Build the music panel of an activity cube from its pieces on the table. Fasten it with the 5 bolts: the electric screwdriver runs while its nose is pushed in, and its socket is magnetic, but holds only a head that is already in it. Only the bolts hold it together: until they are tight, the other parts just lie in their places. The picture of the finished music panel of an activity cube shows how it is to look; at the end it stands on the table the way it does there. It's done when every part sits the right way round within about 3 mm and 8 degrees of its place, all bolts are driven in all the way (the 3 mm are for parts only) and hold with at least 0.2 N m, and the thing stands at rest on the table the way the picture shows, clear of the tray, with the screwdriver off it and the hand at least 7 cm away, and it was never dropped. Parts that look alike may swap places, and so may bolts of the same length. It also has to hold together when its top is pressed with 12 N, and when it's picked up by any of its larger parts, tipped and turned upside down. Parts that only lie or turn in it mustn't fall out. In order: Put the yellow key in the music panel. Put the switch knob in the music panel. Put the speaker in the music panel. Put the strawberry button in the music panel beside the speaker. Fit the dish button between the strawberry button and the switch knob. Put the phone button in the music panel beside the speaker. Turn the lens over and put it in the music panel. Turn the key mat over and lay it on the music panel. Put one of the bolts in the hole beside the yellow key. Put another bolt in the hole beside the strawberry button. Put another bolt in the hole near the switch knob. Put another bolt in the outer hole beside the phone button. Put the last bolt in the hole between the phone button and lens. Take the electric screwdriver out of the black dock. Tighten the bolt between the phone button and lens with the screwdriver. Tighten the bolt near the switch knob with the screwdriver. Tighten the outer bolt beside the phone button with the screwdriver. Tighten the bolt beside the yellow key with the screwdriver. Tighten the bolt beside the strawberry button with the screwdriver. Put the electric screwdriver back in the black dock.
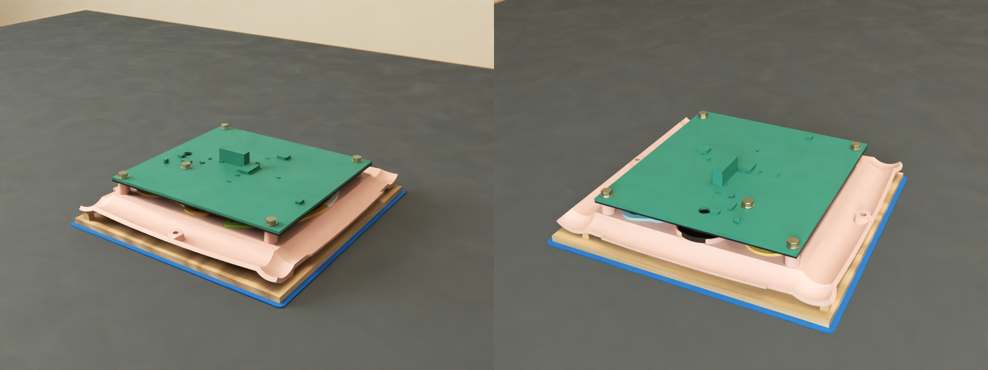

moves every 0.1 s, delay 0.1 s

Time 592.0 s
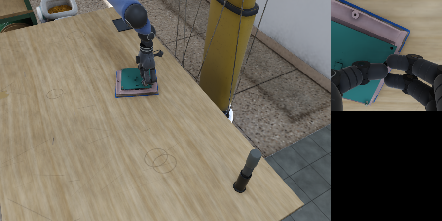C548 R477715490495600495540497408000t500490659i515509660m485507660e413609575

R504499497503509497500e499487490
R503499498502506498500e499490494
hold
hold
hold
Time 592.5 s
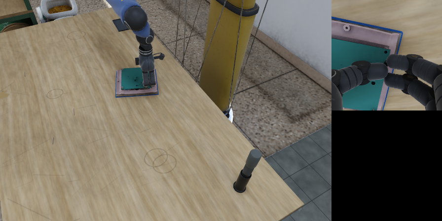C548 R478715489500600500524500403000t500490659i515509660m485507660e413602569

hold
hold
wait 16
R503500500
R506504502e500497497
R508507503e500494496
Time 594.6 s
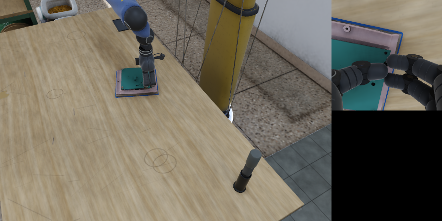C548 R479715489500600500524500403000t500490659i515509660m485507660e413603569

R506506502e500493496
R503504501e499493497
R501502500500500499500
hold
R501499500
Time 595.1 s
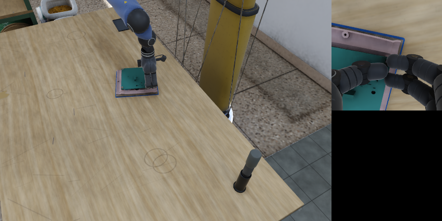C548 R480719491501600500524500403000t500490659i515509660m485507660e413600567

hold
hold
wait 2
Re499496497
R501500500e499491495
Re499489495
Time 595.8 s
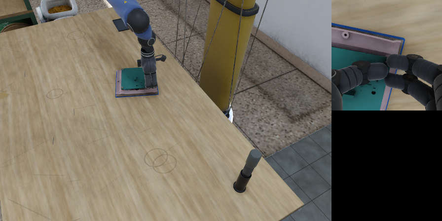C548 R481719491501600500524500403000t500490659i515509660m485507660e413599567

R500500499e499488494
hold
hold
hold
R500500499
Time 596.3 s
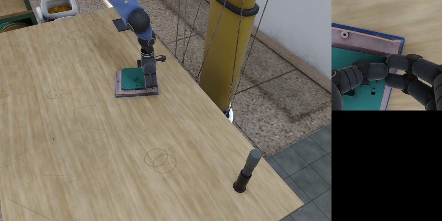C548 R480719490501600500524500403000t500490659i515509660m485507660e412595564

hold
R501499500
hold
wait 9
R501498500
hold
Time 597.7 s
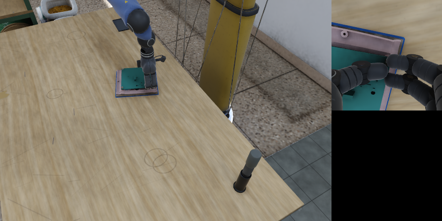C548 R480719490501600500524500403000t500490659i515509660m485507660e412595564

R501499500
R501500500
R501500501
R501501500
hold
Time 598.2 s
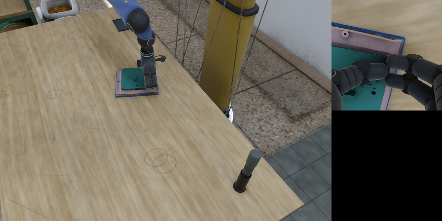C548 R480719491501600500524500403000t500490659i515509660m485507660e412595565

R501499500
hold
hold
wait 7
R502498500
hold
